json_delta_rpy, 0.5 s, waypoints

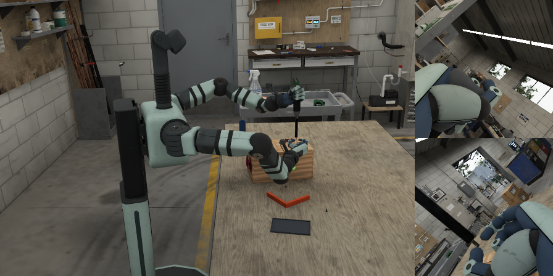R 611 -65 242, 15 97 18, 99 -15 0, 6, tips 15 26 90, 15 53 91, 5 36 62, -8 34 55. L 597 -113 466, -24 -92 31, -96 18 -23, 0, tips 33 -53 86, 16 -30 64, 5 -28 61, -8 -26 55. Base. Camera -135 -1635 892, 20 92 -34, 97 -23 -5

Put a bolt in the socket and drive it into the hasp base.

{"right": {"position": {"x": -48.0, "y": -111.7, "z": -42.6}, "rotation": {"roll": -30.0, "pitch": 4.4, "yaw": 2.1}, "grip": 0.00, "thumb": {"thumb_x": 0.1, "thumb_y": 5.6, "thumb_z": -0.9}, "index": {"index_x": 0.5, "index_y": -5.2, "index_z": -1.0}, "middle": {"middle_x": 0.1, "middle_y": -0.1, "middle_z": -2.5}, "ring": {"ring_x": 0.0, "ring_y": 0.0, "ring_z": -1.7}}, "left": {"position": {"x": 40.3, "y": 65.6, "z": -26.2}, "rotation": {"roll": 0.2, "pitch": -0.3, "yaw": 11.7}, "thumb": {"thumb_x": -4.2, "thumb_y": -10.6, "thumb_z": -6.2}, "index": {"index_x": 0.3, "index_y": -6.9, "index_z": -22.0}, "middle": {"middle_x": 0.0, "middle_y": -10.0, "middle_z": -16.0}, "ring": {"ring_x": 1.0, "ring_y": -10.9, "ring_z": -13.1}}, "base": {"forward": -0.1, "left": 0.2, "turn_left": 0.0}}
